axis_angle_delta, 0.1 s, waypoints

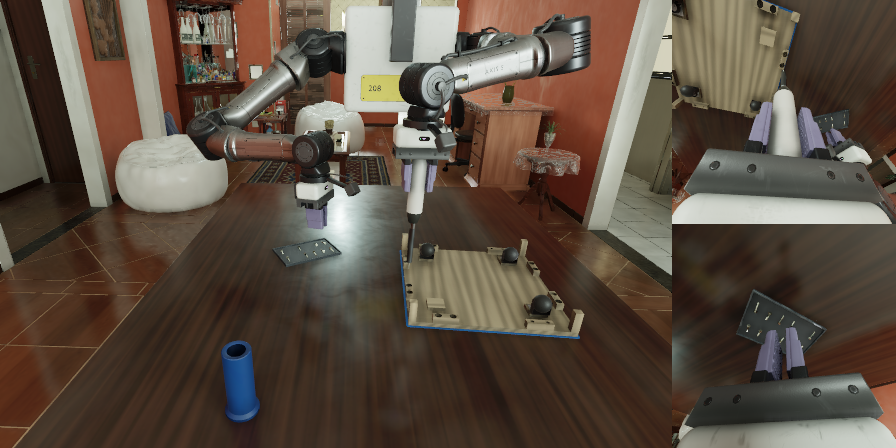R 404 -212 95, 2 4 -100, 93 -37 0, 9. L 563 -16 242, 2 -1 -100, 1 -100 1, 30. Base. Camera 1295 -159 466, -92 -1 -39, -1 100 1

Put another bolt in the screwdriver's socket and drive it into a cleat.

right position: -1.6 -0.3 -0.1; rotation: -0.64 0.37 -0.68 9.5; gripper: 1.0
left position: 0.0 0.1 -1.7; rotation: -0.06 0.01 1.00 1.1; gripper: 0.1
base: 0.0 0.0 0.0
